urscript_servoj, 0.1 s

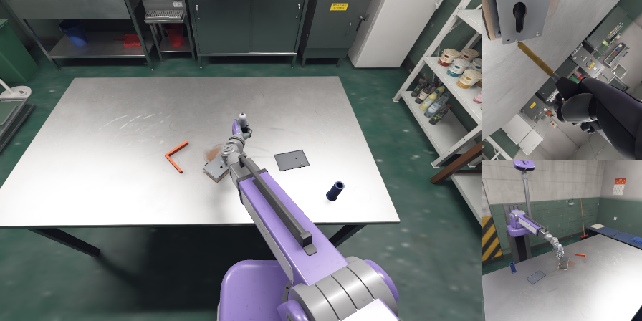R joints -25 69 65 -99 -38 14, 720 131 172, 63 -77 -10, 75 63 -19, 0, tips 36 65 102, 19 31 73, 5 29 74, -8 26 69, -20 27 69. Torso joints 685. Base. Head 1 55. Camera 28 173 894, 57 1 -82, 2 -100 0
servoj([-0.4407, 1.2030, 0.065, -1.7314, -0.6664, 0.2489])
rq_move(255)
set_thumb([0.036, 0.065, 0.102])
set_index([0.019, 0.031, 0.073])
set_middle([0.005, 0.029, 0.074])
set_ring([-0.008, 0.026, 0.069])
set_little([-0.020, 0.027, 0.069])
set_torso([0.685])
set_base([0.000, 0.000, 0.0000])
set_head([0.0171, 0.9603])

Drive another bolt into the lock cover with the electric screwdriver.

servoj([-0.4344, 1.2005, 0.063, -1.7303, -0.6586, 0.2522])
set_thumb([0.034, 0.070, 0.099])
set_index([0.020, 0.029, 0.064])
set_ring([-0.008, 0.028, 0.052])
set_little([-0.017, 0.027, 0.052])
set_head([0.0157, 0.9603])
